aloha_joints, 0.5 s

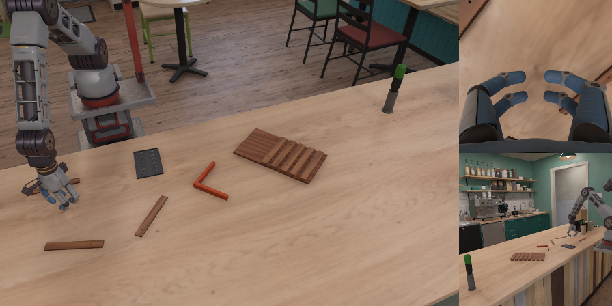R joints 20 41 103 0 36 125, 829 -195 35, 0 0 -100, -82 -57 0, 26, tips 18 -21 131, 18 21 130, -18 21 131, -18 -21 131. Torso joints 355. Base. Camera 1758 6 928, -70 28 -66, 38 93 0
[0.352, 0.722, 1.793, 0.000, 0.628, 2.179, 0.20, 0.018, -0.021, 0.131, 0.018, 0.021, 0.130, -0.018, 0.021, 0.131, -0.018, -0.021, 0.131, 0.355, 0.000, 0.000, 0.000]

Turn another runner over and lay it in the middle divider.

[0.351, 0.721, 1.794, -0.002, 0.627, 2.181, 0.21, 0.018, -0.021, 0.131, 0.018, 0.021, 0.131, -0.018, 0.020, 0.131, -0.018, -0.021, 0.131, 0.355, 0.000, -0.035, 0.000]
